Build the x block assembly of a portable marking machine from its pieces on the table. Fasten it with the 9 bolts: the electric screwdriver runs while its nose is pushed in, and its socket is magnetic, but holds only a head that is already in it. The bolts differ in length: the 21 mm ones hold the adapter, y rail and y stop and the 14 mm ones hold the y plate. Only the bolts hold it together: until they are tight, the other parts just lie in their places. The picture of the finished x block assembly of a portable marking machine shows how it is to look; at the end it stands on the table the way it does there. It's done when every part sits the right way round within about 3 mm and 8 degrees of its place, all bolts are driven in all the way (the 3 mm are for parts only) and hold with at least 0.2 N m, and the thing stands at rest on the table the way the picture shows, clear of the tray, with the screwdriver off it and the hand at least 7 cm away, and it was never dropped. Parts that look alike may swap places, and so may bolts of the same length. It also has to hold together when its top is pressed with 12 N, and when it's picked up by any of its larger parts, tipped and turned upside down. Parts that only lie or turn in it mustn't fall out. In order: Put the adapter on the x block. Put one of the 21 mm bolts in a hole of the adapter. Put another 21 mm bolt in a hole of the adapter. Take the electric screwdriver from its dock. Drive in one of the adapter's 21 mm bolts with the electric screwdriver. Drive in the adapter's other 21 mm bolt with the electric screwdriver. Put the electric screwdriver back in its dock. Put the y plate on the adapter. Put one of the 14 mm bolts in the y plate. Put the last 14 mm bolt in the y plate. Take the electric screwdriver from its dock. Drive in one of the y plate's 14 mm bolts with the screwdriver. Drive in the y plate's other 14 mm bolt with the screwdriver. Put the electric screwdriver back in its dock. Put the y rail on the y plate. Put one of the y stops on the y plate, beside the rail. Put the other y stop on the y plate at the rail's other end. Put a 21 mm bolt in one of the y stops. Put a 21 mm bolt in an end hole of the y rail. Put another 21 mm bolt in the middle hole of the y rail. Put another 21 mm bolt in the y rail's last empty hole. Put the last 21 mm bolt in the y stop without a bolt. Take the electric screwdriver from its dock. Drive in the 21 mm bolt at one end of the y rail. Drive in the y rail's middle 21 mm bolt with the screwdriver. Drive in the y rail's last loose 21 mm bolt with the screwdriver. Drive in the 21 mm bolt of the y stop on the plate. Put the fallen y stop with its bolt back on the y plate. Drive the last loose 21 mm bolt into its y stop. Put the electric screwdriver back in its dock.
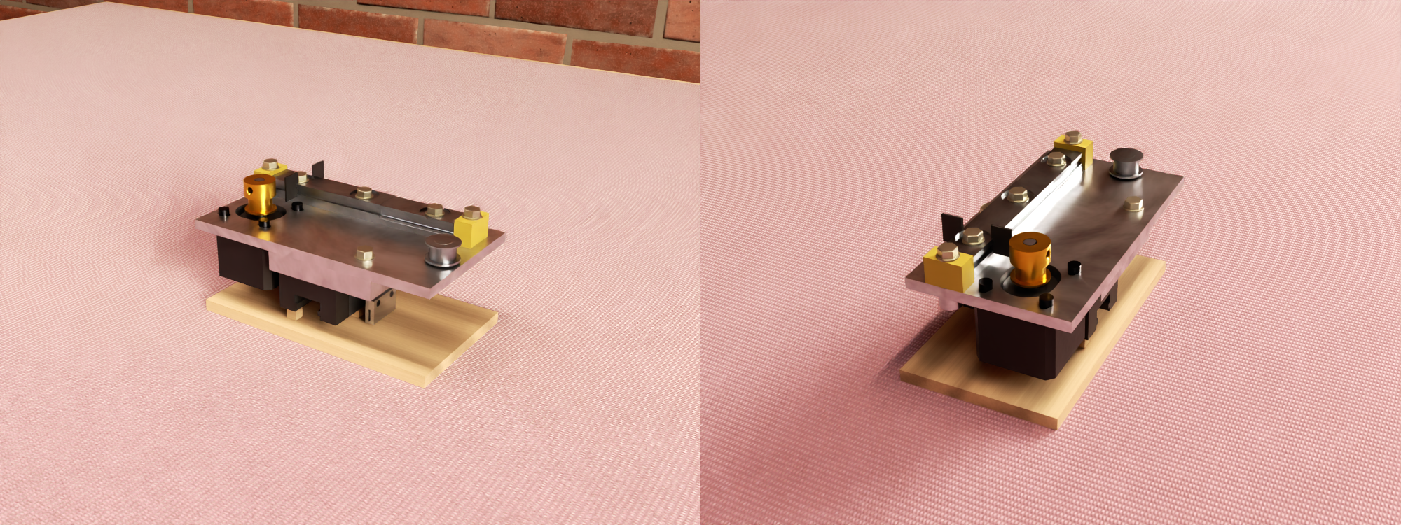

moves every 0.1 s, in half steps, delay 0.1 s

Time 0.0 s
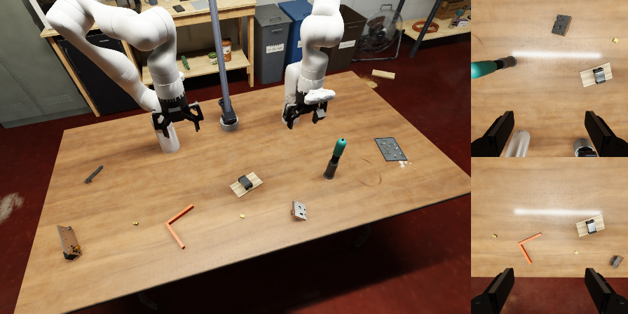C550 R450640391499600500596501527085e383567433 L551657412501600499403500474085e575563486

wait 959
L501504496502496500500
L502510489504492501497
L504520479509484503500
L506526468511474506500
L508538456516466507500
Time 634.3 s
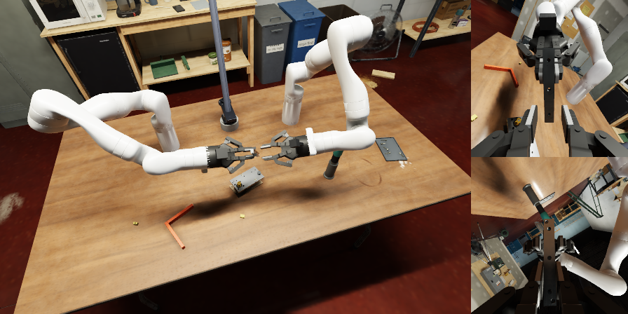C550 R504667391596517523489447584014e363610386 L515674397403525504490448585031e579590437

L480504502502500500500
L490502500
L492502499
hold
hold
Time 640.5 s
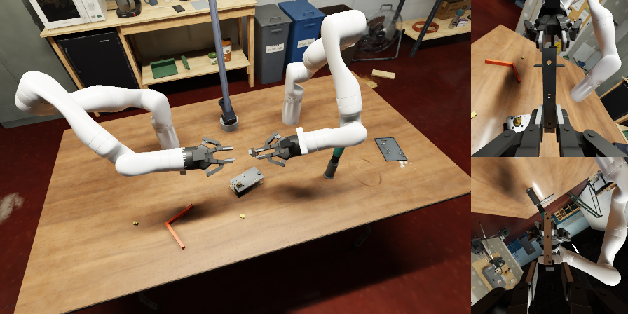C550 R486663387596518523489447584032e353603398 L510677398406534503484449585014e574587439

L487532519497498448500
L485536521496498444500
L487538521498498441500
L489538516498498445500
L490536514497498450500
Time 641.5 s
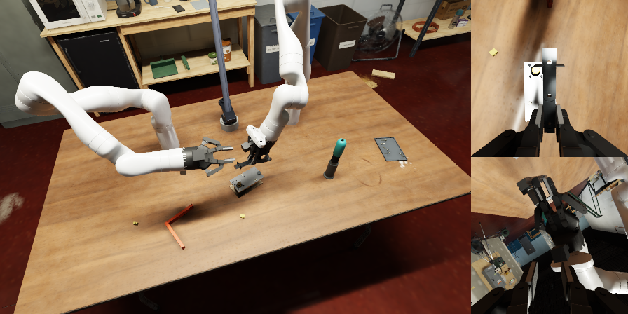C550 R486663387596517523489447584032e353603398 L505697406466594500449482584014e540571466

L486552515498498456500
L486552515499498462500
L492550512499500470500
L497546507499500482500
L499542504501500492500
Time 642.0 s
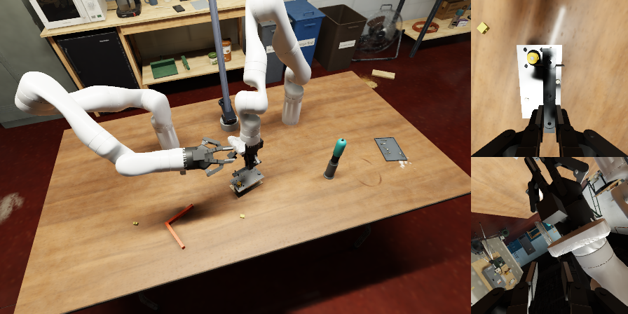C550 R486663387596517523489447584032e354603398 L502709410498600499446500584014e519578469

L500532502
L500526500
L500516498
L500512500
hold
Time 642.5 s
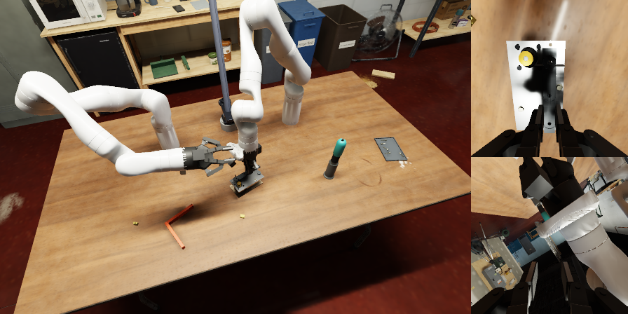C550 R486663387596518523489447584032e353603398 L502717410500600499446500584014e514582466

hold
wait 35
L500500500
L500502500
L500504500
L500506502
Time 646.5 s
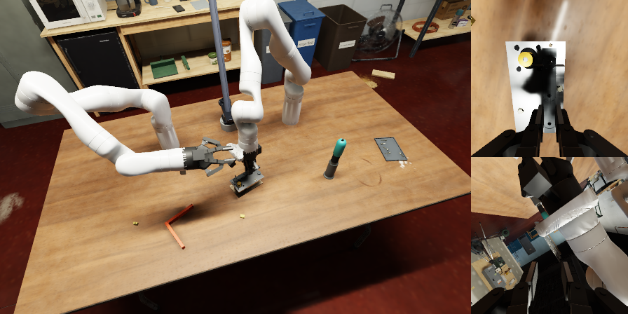C550 R486663387596518523489447584032e353603398 L502717410500600499446501584014e514582466

L500506500
L500506500
L500504500
L500504502
L500504502
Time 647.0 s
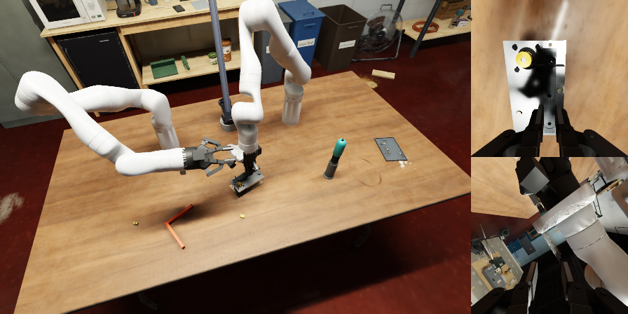C550 R486663387596518523489447584032e353603398 L502719410500600499446500584014e513583465

L500504502
L500504500
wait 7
L500504500500500500514
L500504500500500500509
L500502498
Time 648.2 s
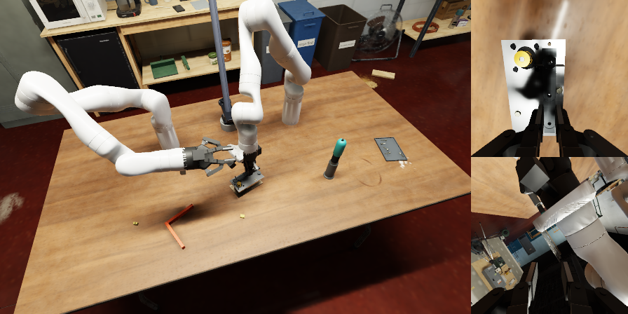C550 R486663387596518523489447584032e353603398 L502719410500600499446501584016e513583465

hold
hold
L500496500
L500492500
L500486500
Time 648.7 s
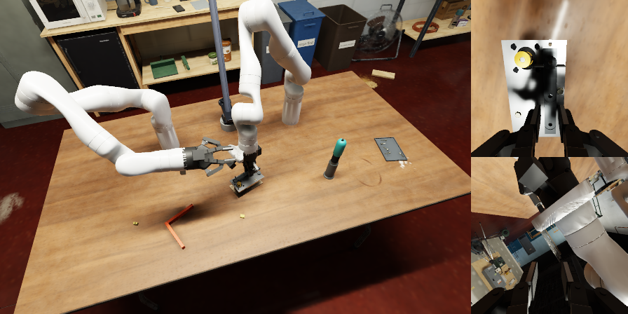C550 R486663387596518523489447584032e353603398 L502719410500600499446501584023e513583465

L500482500
L500474500
L500468500
L498460498
L500458500
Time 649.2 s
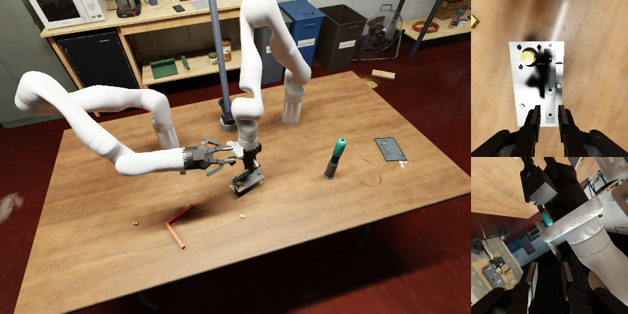C550 R486663387596518523489447584032e353603398 L502713410500600499446501584023e515581468

L500462500
L500474500
L500488502
hold
hold
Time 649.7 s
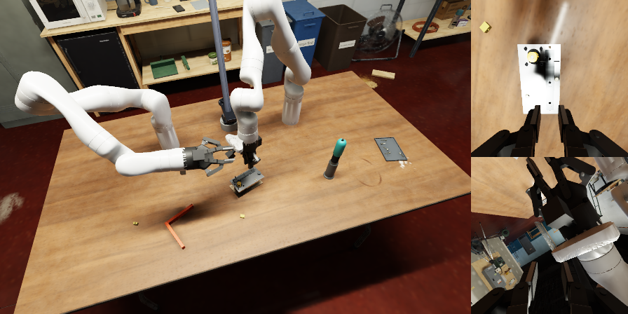C550 R486663387596518523489447584032e353603398 L502705410500600499446501584023e517578471

hold
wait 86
R496500499498498500500
R489500498499494504500
R477502494497488509496
R462504491495480515500
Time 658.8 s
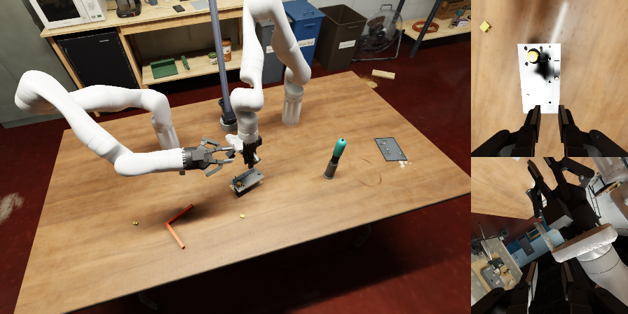C550 R485663387595519525489448584032e354602398 L502705410500600499446501584023e517578471

R447506487491472520500
R438508485488466524500
R432512484489464526500
R422518486485460529500e540492485
R414524485481456530500
